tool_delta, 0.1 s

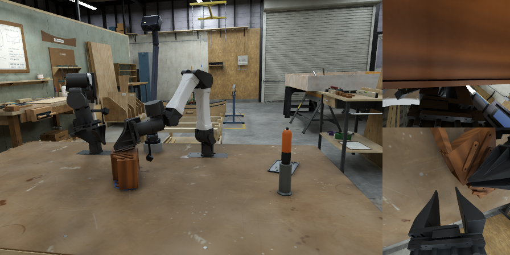R -367 268 1010, 22 97 -9, 96 -23 -17, 40. L -297 284 998, -93 17 -33, 33 -4 -94, 14. Camera 419, -1 21 98, 100 3 0

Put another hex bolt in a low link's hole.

R500500500500500500500 L493500498500498501501
